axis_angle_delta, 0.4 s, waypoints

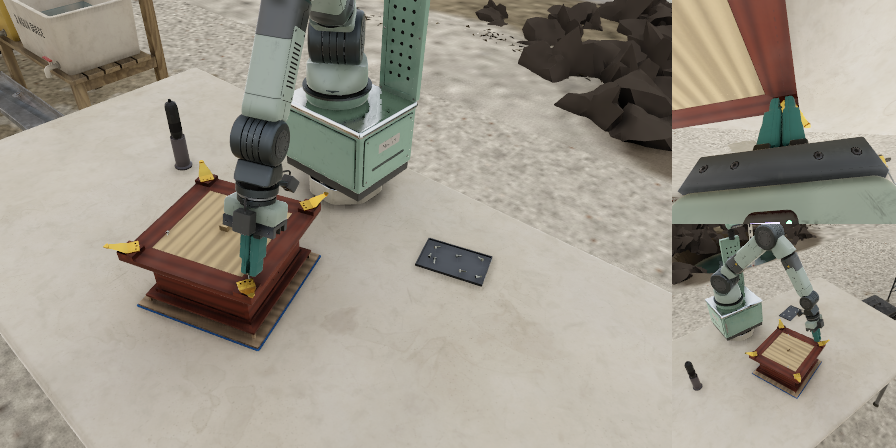R 475 209 937, 28 10 -95, -33 94 0, 6. Camera 862 762 1583, -56 -52 -64, -68 73 0

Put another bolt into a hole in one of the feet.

position: -0.1 0.0 -0.7; gripper: 0.0
